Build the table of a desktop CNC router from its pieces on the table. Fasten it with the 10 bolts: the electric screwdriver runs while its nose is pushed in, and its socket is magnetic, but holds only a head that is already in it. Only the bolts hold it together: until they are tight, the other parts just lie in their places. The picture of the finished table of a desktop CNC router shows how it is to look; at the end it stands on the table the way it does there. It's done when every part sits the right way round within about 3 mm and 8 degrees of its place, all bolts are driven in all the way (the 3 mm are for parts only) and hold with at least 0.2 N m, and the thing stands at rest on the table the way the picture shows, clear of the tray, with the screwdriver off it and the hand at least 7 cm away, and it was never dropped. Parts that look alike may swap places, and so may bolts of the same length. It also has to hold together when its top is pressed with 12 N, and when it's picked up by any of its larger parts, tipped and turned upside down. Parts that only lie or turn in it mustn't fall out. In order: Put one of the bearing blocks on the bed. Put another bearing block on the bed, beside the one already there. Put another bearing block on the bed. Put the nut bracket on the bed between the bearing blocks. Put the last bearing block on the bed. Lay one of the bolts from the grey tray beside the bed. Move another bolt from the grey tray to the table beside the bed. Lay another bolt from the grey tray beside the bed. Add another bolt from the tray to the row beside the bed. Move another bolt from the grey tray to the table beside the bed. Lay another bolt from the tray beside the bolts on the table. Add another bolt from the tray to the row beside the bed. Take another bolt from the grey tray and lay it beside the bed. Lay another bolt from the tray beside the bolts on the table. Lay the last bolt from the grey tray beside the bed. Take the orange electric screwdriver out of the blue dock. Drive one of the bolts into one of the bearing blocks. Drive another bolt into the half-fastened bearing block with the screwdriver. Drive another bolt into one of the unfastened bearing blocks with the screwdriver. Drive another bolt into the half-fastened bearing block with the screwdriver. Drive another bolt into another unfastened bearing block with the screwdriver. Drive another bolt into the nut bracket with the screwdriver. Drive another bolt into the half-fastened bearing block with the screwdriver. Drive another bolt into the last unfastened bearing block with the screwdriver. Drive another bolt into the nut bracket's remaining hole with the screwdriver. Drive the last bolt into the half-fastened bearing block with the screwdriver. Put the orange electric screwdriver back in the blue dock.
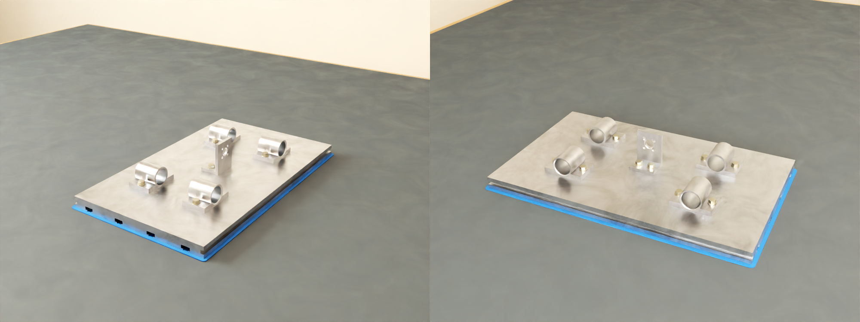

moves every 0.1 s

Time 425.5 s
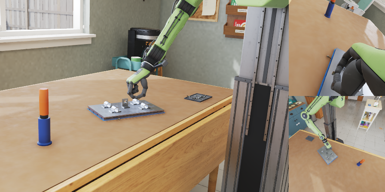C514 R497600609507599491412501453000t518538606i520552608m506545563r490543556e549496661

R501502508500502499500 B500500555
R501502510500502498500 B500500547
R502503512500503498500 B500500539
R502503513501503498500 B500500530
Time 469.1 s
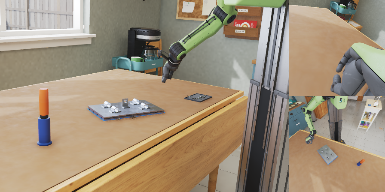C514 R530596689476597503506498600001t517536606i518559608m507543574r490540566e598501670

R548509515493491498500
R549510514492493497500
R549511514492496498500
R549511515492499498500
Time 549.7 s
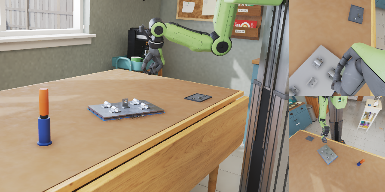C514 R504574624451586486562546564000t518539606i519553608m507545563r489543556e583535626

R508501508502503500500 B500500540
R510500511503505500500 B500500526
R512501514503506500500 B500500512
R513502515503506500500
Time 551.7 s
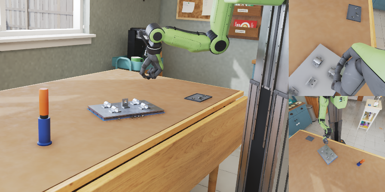C514 R504580623452587493566542562000t518539606i520552608m507545563r489543556e581534627

R500530487496504495500
R503533485495505494500
R506535484496505493500
R507534484496504493500
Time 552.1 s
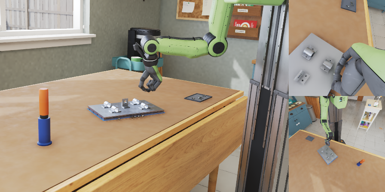C514 R505592618458590491573539556000t518539606i520552608m507545563r489543556e578536619

R508532485496503493500
R508529487497502493500
R507526490498502493500
R505523493498501494500
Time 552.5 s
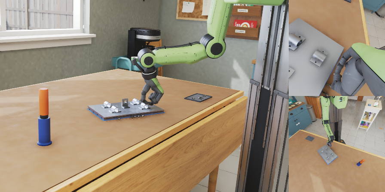C514 R509606612468594488579533551000t518539606i520552608m507545563r489543556e574537613

R503520496499500494500t501504498
R501517498499500495500
R500510499
R500503500500500499500
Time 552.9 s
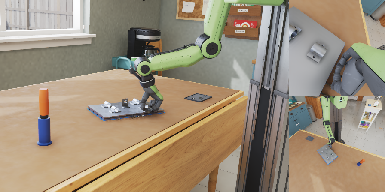C514 R510614610475596487582528550000t518539606i520552608m507545563r489543556e569537610

hold
hold
hold
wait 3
R500501500
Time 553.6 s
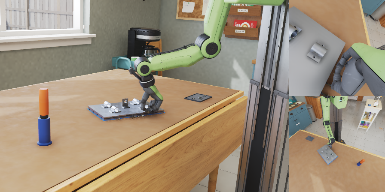C514 R510614610476596487582527550000t518539606i520552608m507545563r489543556e569537610

R498503501
R497504501
R498504501
R499504500
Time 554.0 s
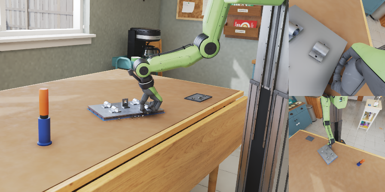C514 R509616611476596487582527550000t518539606i520552608m507545563r489543556e568537610

R500503500
R500503500
hold
R500501500t500502499i500498499
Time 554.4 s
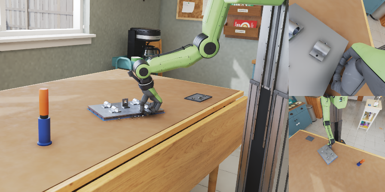C514 R509617611476596487582527550000t518539606i520552608m507545563r489543556e567536610

Rt500499500i500501500
Rt500498500i500502500
Rt500497500i500503500
Rt500497500i500504500
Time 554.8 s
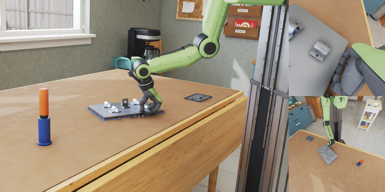C514 R509617611476596487582527550000t518537606i520554608m507545563r489543556e567536610

Rt500499500
hold
hold
Ri500502501
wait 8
Ri499501501
hold
hold
hold
Ri500501500
hold
hold
hold
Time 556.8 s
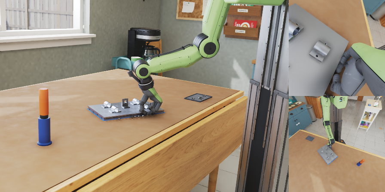C514 R510617611476596487582527550000t518536606i520557608m507545563r489543556e567536610

Ri501501501
hold
hold
hold
hold
hold
Ri499500500
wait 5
Ri501500500
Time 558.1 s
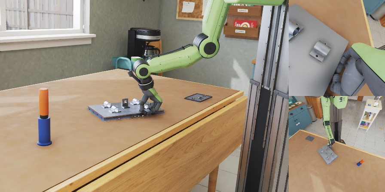C514 R510617611476596487582527550000t518536606i520557608m507545563r489543556e567536610

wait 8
Ri499500500
hold
hold
hold
hold
hold
hold
Ri501500500
hold
hold
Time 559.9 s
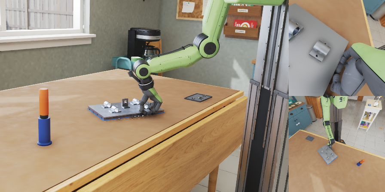C514 R510617611476596487582527550000t518536606i520557608m507545563r489543556e567536610

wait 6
Ri499501501
hold
hold
hold
hold
hold
Ri500501500
hold
hold
hold
hold
Ri501501500
hold
hold
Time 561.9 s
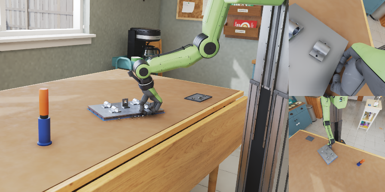C514 R510617611476596487582527550000t518536606i520557607m507545563r489543556e567536610

Ri500500501
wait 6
Ri499500500
hold
hold
R502497498i500501500
R505492496500500501500
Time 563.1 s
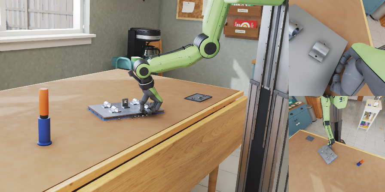C514 R510616611476596487582527550000t518536606i519557608m507545563r489543556e568537610

R511490495500501501500t500498500i500504500m500499504r500499504
R518490496500502501500t500499500i500501500m500498507r500499505
R526493502501501501500t500497500i499503500m500498507r501499505
R531496511502500501500i499501500m499500506r501499505
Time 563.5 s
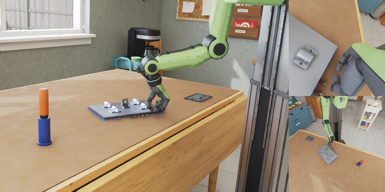C514 R519613611474596489582528549002t518534606i519560608m507543570r490542561e577537612

R534498520504499500500m499500505r500499505
R535497528505498499500r500499504
R535497533506497498500m500500502r500499503
R534496536506496498500
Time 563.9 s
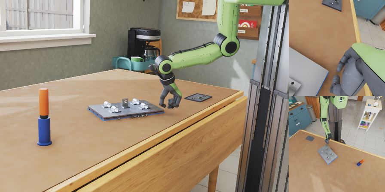C514 R533611624475597495581523554004t518533606i518561608m506543574r490540566e591535621

R533495537507494497500
R532495538507494497500
R531495538507493497500
R531494539506493496500
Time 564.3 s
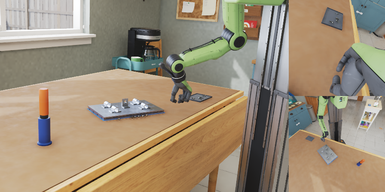C514 R547609641479598502576514563004t518533606i518561608m506543574r490540566e601529632

R531492540507492496500
R531492541507491496500
R529492542506491496500
R529492543507491496500
